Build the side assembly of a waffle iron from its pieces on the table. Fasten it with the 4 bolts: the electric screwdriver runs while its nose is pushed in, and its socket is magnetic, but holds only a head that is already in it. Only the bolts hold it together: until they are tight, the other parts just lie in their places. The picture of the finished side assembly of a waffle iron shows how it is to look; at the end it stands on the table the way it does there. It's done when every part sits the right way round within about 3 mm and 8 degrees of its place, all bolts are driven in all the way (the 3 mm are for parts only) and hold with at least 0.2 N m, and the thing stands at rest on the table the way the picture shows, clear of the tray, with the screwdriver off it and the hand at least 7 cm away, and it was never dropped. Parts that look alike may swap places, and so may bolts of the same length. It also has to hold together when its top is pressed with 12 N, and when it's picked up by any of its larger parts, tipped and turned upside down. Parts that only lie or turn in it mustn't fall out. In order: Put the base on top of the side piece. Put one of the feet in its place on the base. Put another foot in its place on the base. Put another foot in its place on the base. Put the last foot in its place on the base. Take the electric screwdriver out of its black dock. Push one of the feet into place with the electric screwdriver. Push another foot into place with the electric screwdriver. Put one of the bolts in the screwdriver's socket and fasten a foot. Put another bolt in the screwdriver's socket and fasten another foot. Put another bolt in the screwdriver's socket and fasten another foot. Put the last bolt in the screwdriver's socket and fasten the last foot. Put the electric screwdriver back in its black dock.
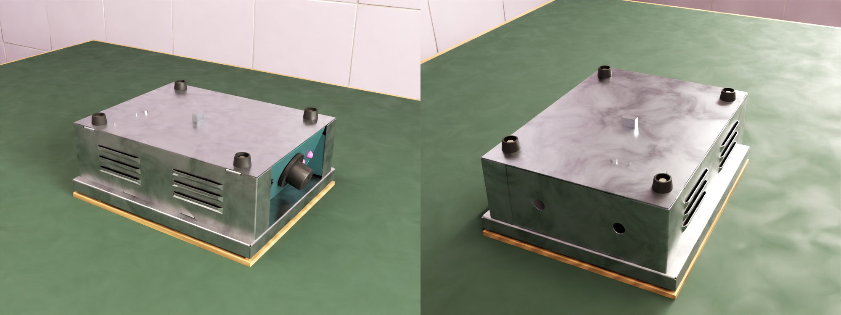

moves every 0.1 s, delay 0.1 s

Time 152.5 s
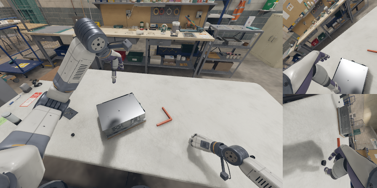C544 R582667316517581556405499531015t515525624i515568625m506543574r490541566l479539560e625600212 L469570361500600500486500401096t515512623i521394624m504394625r487393622l472396602e410579317

R500508500510500496500
hold
R500502500
hold
hold
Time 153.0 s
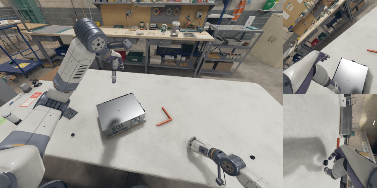C544 R582670316521573565405500531015t515525624i515568625m506543574r490541566l479539560e623601210 L469570361500600500486500401096t515512623i521394624m504394625r487393622l472396602e410579317

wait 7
R500502500
R500504500
R500505500
R500504500
R500503500
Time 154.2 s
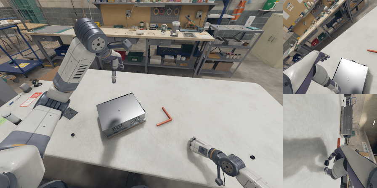C544 R582671316521573565405500531015t515525624i515568625m506543574r490541566l479539560e623601210 L469570361500600500486500401096t515512623i521394624m504394625r487393622l472396602e410579317

R500503500
hold
R500500500t501500500
hold
Ri500501501
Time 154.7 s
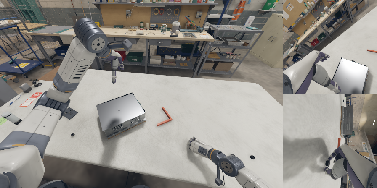C544 R582671316521573565405500531015t514525624i515568625m506543574r490541566l479539560e623602210 L469570361500600500486500401096t515512623i521394624m504394625r487393622l472396602e410579317

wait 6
Ri500500499
hold
Rt500504500i500494500
R500500500i500496500
Rt500504500i500496500
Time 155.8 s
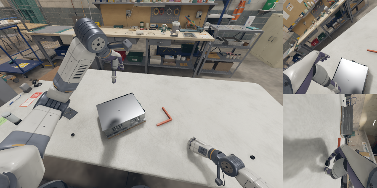C544 R582671316521573565405500531011t515528624i515565626m506543574r490541566l479539560e623602210 L469570361500600500486500401096t515512623i521394624m504394625r487393622l472396602e410579317

Rt500504500i500494500
Rt500504500
Ri501494500
R500501500500501500500t501503499i501496498l500500499
Rt501505498i501494497m500500497r500500497l500500497
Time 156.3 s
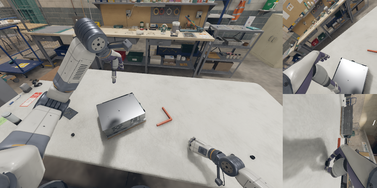C544 R582671316521573565405500531007t515530625i515562626m506543574r490541566l479539560e623602210 L469570361500600500486500401096t515512623i521394624m504394625r487393622l472396602e410579317

hold
Rt501508499i501493499m500500497r500500497l500500497
Rm500500497r500500497l500501498
Rt501507499m500500497l500501498
Rm500500497r500501497l500501498
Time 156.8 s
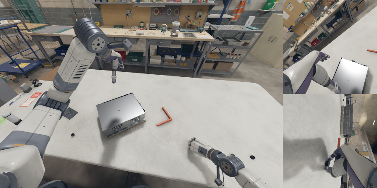C544 R582671316521573565405500531007t515530625i515561626m506543569r490541561l479540555e622602210 L469570361500600500486500401096t515512623i521394624m504394625r487393622l472396602e410579317

Rm500500497
Rm500501498
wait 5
R500500500499500500500
R501498501495500502500
R501495502489500504500
R501492503482500507500
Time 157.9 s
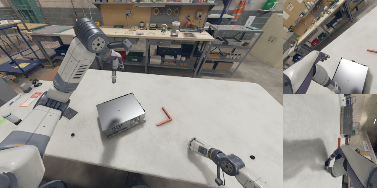C544 R582671316519578560405500531007t515530625i516561626m507544567r490541559l479540554e624601212 L469570361500600500486500401096t515512623i521394624m504394625r487393622l472396602e410579317

R500492504477500508500
R502493505474500509500
R501496505473500509500
R502498505473500509500
R501499505473500509500
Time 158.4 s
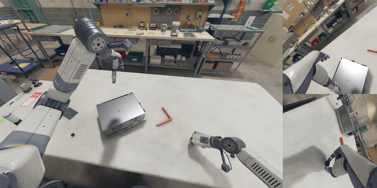C544 R582669316507597523405499532007t515530625i516561626m507544567r490541559l479540554e626601226 L469570361500600500486500401096t515512623i521394624m504394625r487393622l472396602e410579317

R502499505473500509500
R501499505473500509500
R502500505473500509500
R501501505474500509500
R502501505473500509500
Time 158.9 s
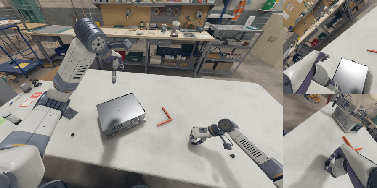C544 R582669317492597478405499532007t515530625i516561626m507544567r490541559l479540554e620606245 L469570361500600500486500401096t515512623i521394624m504394625r487393622l472396602e410579317

R501502505474500508500
R501503504476500507500
R501504504479500506500
R501504503483500505500
R501504502488500504500
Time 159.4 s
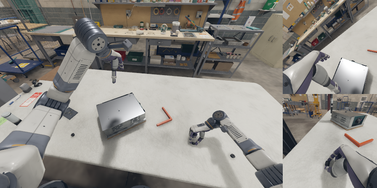C544 R582670318481581444405500532007t515530625i516561626m507544567r490541559l479540554e610607264 L469570361500600500486500401096t515512623i521394624m504394625r487393622l472396602e410579317

R500503500493500502500
R500501500
hold
hold
hold
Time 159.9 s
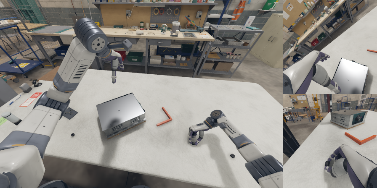C544 R582670318480577439405500532007t515530625i516561626m507544567r490541559l479540554e607607267 L469570361500600500486500401096t515512623i521394624m504394625r487393622l472396602e410579317

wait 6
R500502500
R500503500
R500504500
R500504500
R500504500
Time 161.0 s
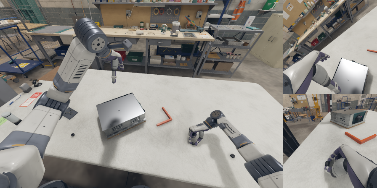C544 R583671318480577439405500532007t516530625i516561626m507544567r490541559l479540554e607608268 L469570361500600500486500401096t515512623i521394624m504394625r487393622l472396602e410579317

R500500500
hold
hold
hold
Rt500507498
hold
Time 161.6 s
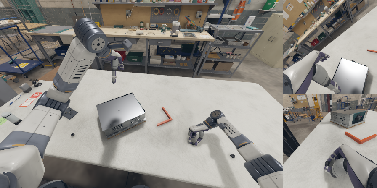C544 R583671318480577439405500532007t516530625i516561626m507544567r490541559l479540554e607608268 L469570361500600500486500401096t515512623i521394624m504394625r487393622l472396602e410579317

hold
hold
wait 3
Ri500494498
Rt500503499i500497499
Rt500499500i500501500
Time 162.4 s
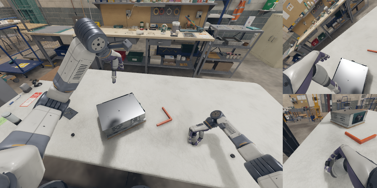C544 R583671318480577439405500532007t515530624i515562626m507544567r490541559l479540554e607608268 L469570361500600500486500401096t515512623i521394624m504394625r487393622l472396602e410579317

Rt500497500i500503500
Rt500496500i500505500
Rt500494500i500508500m500500502r500500502l500500502
Ri500505500l500498503
Rt500497500m500500502
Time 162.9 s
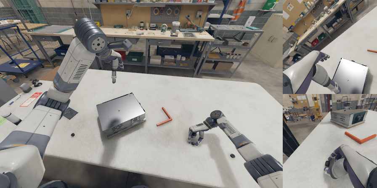C544 R583671318480577439405500532017t515524625i516569626m507544568r490541561l479540556e607608268 L469570361500600500486500401096t515512623i521394624m504394625r487393622l472396602e410579317

Ri500499500m500500502r500500502l501499503
Rm500500502
Rt500501500m500500502r500500502l500500502
Rm500500502r500500502
Rm500500502l500500501
Rm500500502r500500502
Rm500500502r500499501
Rt499501500r500499501
Rm500500501
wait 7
Rt499501500
hold
hold
hold
R499500500
Rt499501499
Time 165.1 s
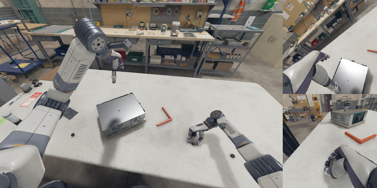C544 R583671318480577439405500532016t515525625i516568626m507544574r490540566l479539559e607608268 L469570361500600500486500401096t515512623i521394624m504394625r487393622l472396602e410579317

hold
hold
Rt500499500
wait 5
R500500500501500500500
R500499498506499498500
R500498496513499496500
R500496494520499494500
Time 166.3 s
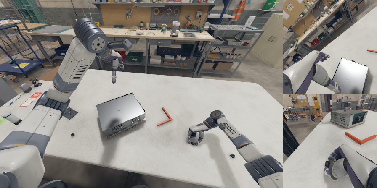C544 R582671318481580443405500531015t515525624i516568626m507544574r490540566l479539559e610608263 L469570361500600500486500401096t515512623i521394624m504394625r487393622l472396602e410579317

R499495492526500492500
R498496492529500491500
R498498493530500491500
R498499495530500491500
R498499494529500491500
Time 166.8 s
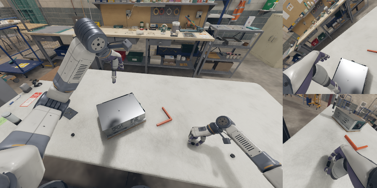C544 R582670316494598483405500531015t515525624i516568626m507544574r490540566l479539559e621606240 L469570361500600500486500401096t515512623i521394624m504394625r487393622l472396602e410579317

R498499494529500490500
R498500494530500490500
R498501494530500490500
R498502494530500491500
R498502495530500491500
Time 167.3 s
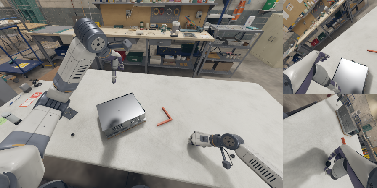C544 R582670315510594532405500531015t515525624i516568626m507544574r490540566l479539559e626600220 L469570361500600500486500401096t515512623i521394624m504394625r487393622l472396602e410579317

R498503496529500491500
R498504496527500491500
R499505496524500492500
R499505497519500494500
R500504499514500495500
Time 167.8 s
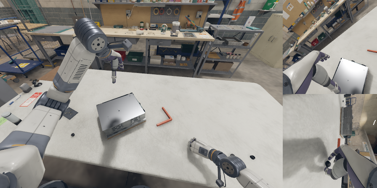C544 R582671314522569569405500531015t515525624i516568626m507544574r490540566l479539559e622601207 L469570361500600500486500401096t515512623i521394624m504394625r487393622l472396602e410579317

hold
R500501500
hold
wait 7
Rt501504501i500494500
hold
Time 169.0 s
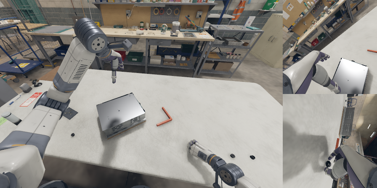C544 R582671314524562575405500531015t515525624i516568626m507544574r490540566l479539559e621602205 L469570361500600500486500401096t515512623i521394624m504394625r487393622l472396602e410579317

hold
Rt500503499i500496499
Rt500506498i501492498m500500498r500500498l500501498
Rt500506498m500500497r500500497l500500497
Rm500500497
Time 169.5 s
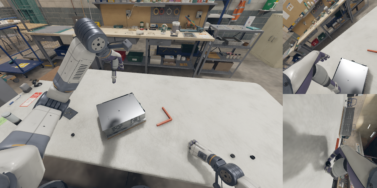C544 R582671314524562575405500531007t515530624i516561625m507544573r490540565l479539558e621602205 L469570361500600500486500401096t515512623i521394624m504394625r487393622l472396602e410579317

Rm500500497r500500497l500500498
Rm500500497r500500497l500501498
Rm500500497
Rt501506499m500500497r500501498l500501498
hold
Rl500501499
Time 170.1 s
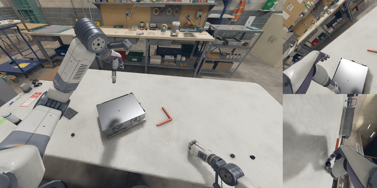C544 R582671314524562575405500531007t515530624i516560625m507544567r490541560l479540554e621602205 L469570361500600500486500401096t515512623i521394624m504394625r487393622l472396602e410579317

hold
hold
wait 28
R497495502499501501500
R493485505497502504500
R483477511492504509500
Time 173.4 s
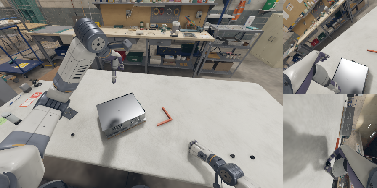C544 R581670315524563574405499531007t515530624i516560625m507544566r490541559l479541554e619604204 L469570361500600500486500401096t515512623i521394624m504394625r487393622l472396602e410579317

R473475518486507513500
R463478524481510517500
R460482525479511519500
R458485524479511520500
R456486524480510520500
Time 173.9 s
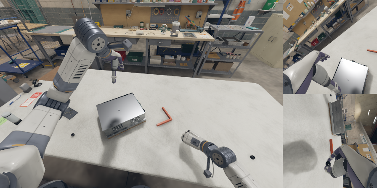C544 R566661323514585551412487546007t516530624i516560625m507544566r490541559l479541554e604621214 L469570361500600500486500401096t515512623i521394624m504394625r487393622l472396602e410579317

R455486523480510519500e464527546
R454485524480510519500
R453484524479511519500
R453483524480511519500
R453482525480510519500
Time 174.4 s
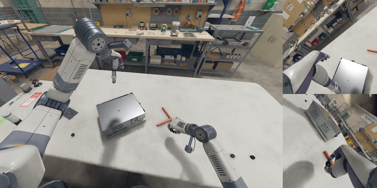C544 R542654333490598519428480566007t516530624i516560625m507544566r490541559l479541554e586631237 L469570361500600500486500401096t515512623i521394624m504394625r487393622l472396602e410579317

R453481525481510519500
R453480526481510519500e474497545
R453481526481510518500e484492543
R456482527481510518500e494486544
R456482528481510518500e497483543
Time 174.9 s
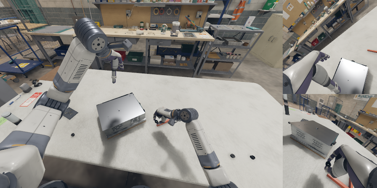C544 R519645345461592491446485583007t516530624i516560625m507544566r490541559l479541554e575629258 L469570361500600500486500401096t515512623i521394624m504394625r487393622l472396602e410579317

R460483528482509517500e499481540
R464486526484509516500e498482535
R470492523487508513500e498484527
R477498518490506510500e498487520
R487502512494504506500
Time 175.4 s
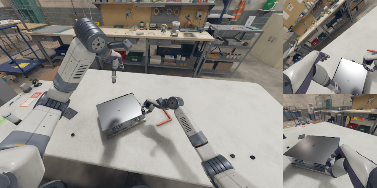C544 R500638356438574475461498592007t516530624i516560625m507544566r490541559l479541554e574621275 L469570361500600500486500401096t515512623i521394624m504394625r487393622l472396602e410579317

Re500497505
R499501501
hold
hold
hold
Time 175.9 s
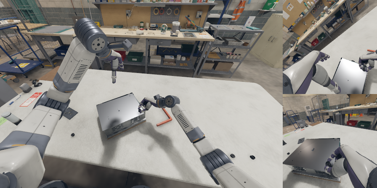C544 R497638358434571474463500593007t516530624i516560625m507544566r490541559l479541554e574620276 L469570361500600500486500401096t515512623i521394624m504394625r487393622l472396602e410579317

hold
hold
hold
Rt501506499
hold
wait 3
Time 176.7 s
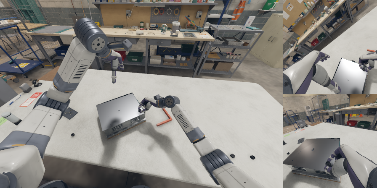C544 R497639358434571474463500593007t516530625i516560625m507544566r490541559l479541554e574620276 L469570361500600500486500401096t515512623i521394624m504394625r487393622l472396602e410579317

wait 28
R500503501e504498501
R500505501
R501506502e506497502
R501506501500500501500
R501506500e505498501
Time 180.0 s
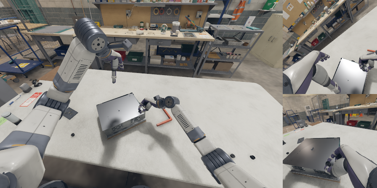C544 R497640359434571474463500593007t516530625i516560625m507544566r490541559l479541554e576619277 L469570361500600500486500401096t515512623i521394624m504394625r487393622l472396602e410579317

R500506500
R500504500
R500503500
R500503500
R500503500
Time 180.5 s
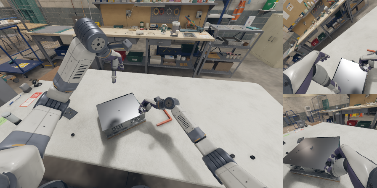C544 R497643359434570474463500593007t516530625i516560625m507544566r490541559l479541554e576619276 L469570361500600500486500401096t515512623i521394624m504394625r487393622l472396602e410579317

R500503500
R500503500
R500503500
R500500500
Rt499505498
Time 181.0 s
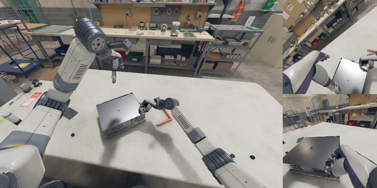C544 R497644359434570474463500593007t517530625i516560625m507544566r490541559l479541554e576620276 L469570361500600500486500401096t515512623i521394624m504394625r487393622l472396602e410579317

hold
hold
hold
Rt500506499
hold
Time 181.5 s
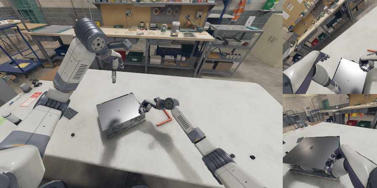C544 R497643359434570474463500593007t516530624i516560625m507544566r490541559l479541554e576619276 L469570361500600500486500401096t515512623i521394624m504394625r487393622l472396602e410579317

hold
hold
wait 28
Rt500503499i500497499
Rt500501500i500499500
Rt500498500i500502500
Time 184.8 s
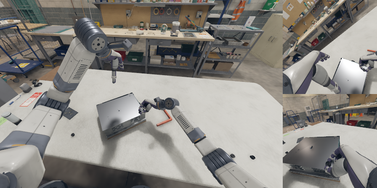C544 R497643359434570474463500593007t516530624i516561626m507544566r490541559l479541554e576619276 L469570361500600500486500401096t515512623i521394624m504394625r487393622l472396602e410579317

Rt500496500i500504500
Rt500494500i500507500m500500502r500500502l500500501
Rt499495500i499506500m500501503l500500502
Rt499499500m499501504l500500503
Rm499500502r500500502l500500502
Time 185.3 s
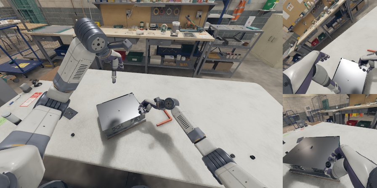C544 R497643359434570474463500593017t515524624i515568626m507545569r490541561l478541555e576619276 L469570361500600500486500401096t515512623i521394624m504394625r487393622l472396602e410579317

Rt500501500m500500502l500500502
R500499500m500500502r500500502
R500497500m500500502r500499504l501498503
R500494500m500500502
R500491500
R500490500m500500502
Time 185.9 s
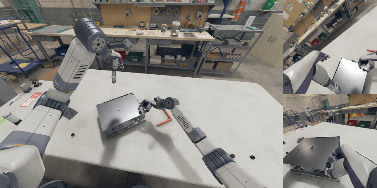C544 R497641359434570474463500593016t515525624i515569626m506544572r490540566l479539560e576619277 L469570361500600500486500401096t515512623i521394624m504394625r487393622l472396602e410579317

R500491500
R500493500m500499501
Rm500499501
R500498500
hold
